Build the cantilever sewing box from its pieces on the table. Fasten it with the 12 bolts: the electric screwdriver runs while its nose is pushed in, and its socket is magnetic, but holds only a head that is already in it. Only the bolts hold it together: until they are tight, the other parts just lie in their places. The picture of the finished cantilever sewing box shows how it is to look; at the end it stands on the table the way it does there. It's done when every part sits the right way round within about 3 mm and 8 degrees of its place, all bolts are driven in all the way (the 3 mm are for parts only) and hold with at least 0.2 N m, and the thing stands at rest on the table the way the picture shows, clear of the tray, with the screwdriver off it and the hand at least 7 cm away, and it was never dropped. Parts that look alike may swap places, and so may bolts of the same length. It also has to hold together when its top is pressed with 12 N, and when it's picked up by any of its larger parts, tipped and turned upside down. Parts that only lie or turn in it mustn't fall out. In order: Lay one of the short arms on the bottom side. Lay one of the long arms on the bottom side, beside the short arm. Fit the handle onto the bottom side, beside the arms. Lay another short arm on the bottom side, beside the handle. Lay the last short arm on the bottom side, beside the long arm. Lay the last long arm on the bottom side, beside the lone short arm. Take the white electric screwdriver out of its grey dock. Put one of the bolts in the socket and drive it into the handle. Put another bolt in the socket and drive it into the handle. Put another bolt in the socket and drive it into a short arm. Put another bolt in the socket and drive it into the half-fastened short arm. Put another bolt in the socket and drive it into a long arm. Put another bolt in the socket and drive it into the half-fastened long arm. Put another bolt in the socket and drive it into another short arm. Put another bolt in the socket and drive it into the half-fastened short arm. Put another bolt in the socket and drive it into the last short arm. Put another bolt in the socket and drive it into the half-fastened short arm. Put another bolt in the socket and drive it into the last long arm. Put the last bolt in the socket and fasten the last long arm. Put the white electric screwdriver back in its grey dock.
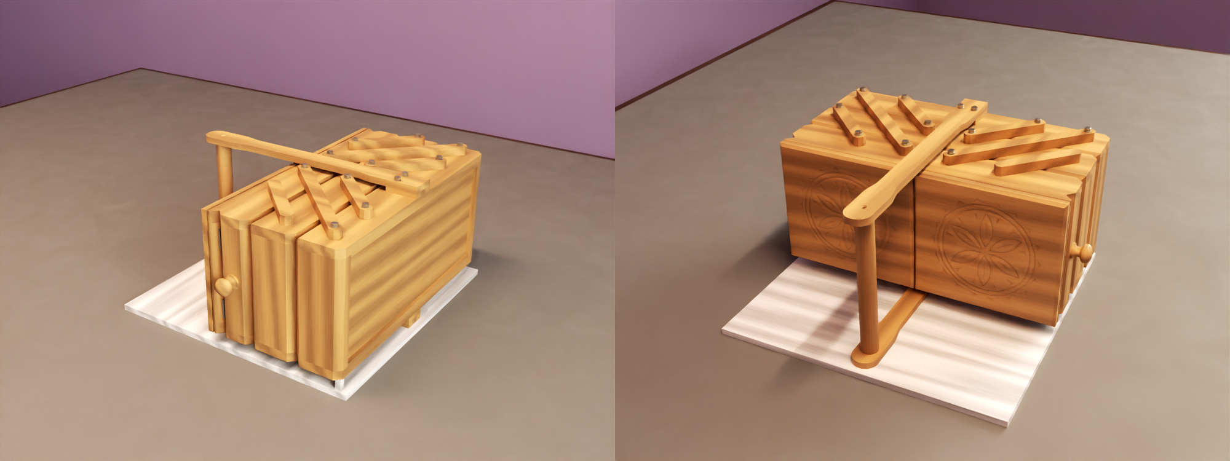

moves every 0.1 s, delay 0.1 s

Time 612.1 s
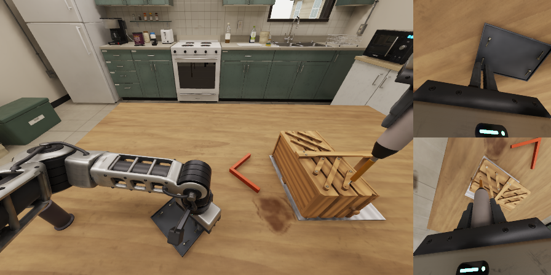C538 R588540308509599509430500572035e624514251 L492618296500600500423500563007e420558300

R500503499 L498503499500503500500
R499503499 L499502499
R499502500 L499502499
R500501500 L500502500
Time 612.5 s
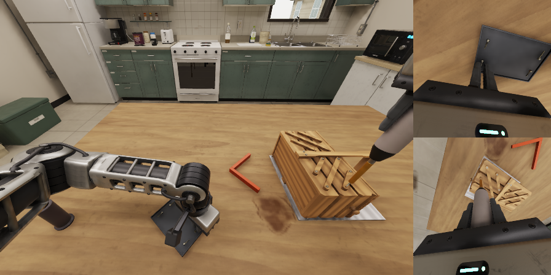C538 R587542308509599509430500572035e624514250 L492619296500600500424500565007e420559299

L500502500
R500500499 L500502500
R499501500 L499502500
R499501500 L499502500
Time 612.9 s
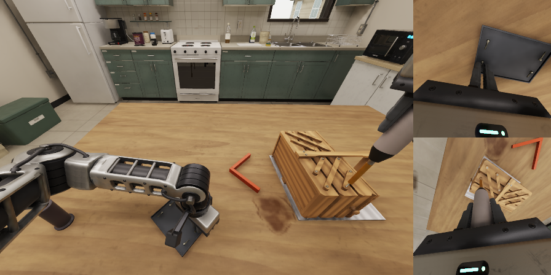C538 R587543308509599509430500572035e624515250 L492620296500600499424500565007e420559299

R500501500 L500502500
L500502500
R500500500
R500500500 L500501500500500500493
